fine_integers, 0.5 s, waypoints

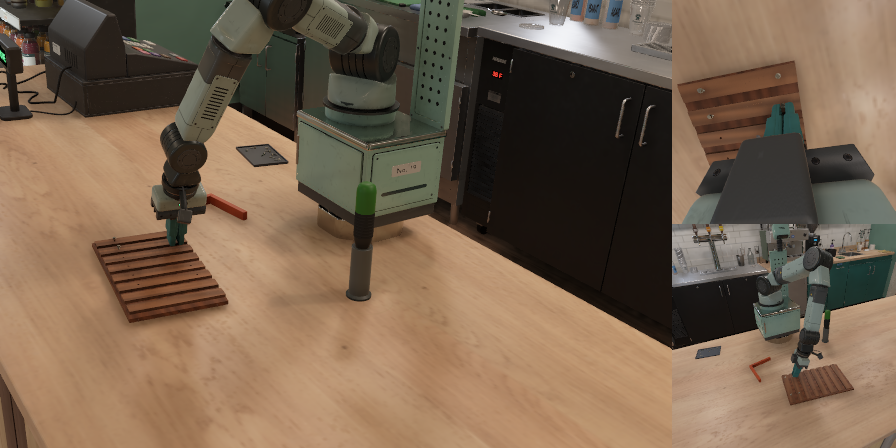R 416 -64 34, -5 -31 -95, -99 15 0, 6. Camera 1018 1282 736, -54 -73 -41, -82 57 6
41596,-6381,3444,18801,-21835,3070,599

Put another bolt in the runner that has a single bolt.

41595,-6385,3211,18941,-21807,3005,2099
